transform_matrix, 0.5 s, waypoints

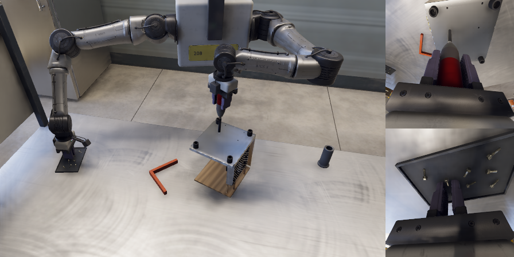R 290 -646 16, -1 -6 -100, 99 -11 0, 11. L 385 -2 330, 1 -1 -100, 79 61 0, 34. Base. Camera 1281 -154 960, -77 4 -64, 6 100 -1
right matrix: 0.109 0.994 -0.005 0.290 0.992 -0.109 -0.062 -0.646 -0.062 0.002 -0.998 0.016; gripper: 0.011
left matrix: -0.607 0.794 0.009 0.385 0.794 0.607 -0.011 -0.002 -0.014 0.000 -1.000 0.330; gripper: 0.034
base: 0.000 0.000 0.000

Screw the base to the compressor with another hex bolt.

right matrix: 0.109 0.994 -0.004 0.290 0.992 -0.109 -0.066 -0.647 -0.066 0.003 -0.998 0.015
left matrix: -0.607 0.795 0.006 0.387 0.795 0.607 -0.007 -0.003 -0.009 0.000 -1.000 0.328; gripper: 0.000
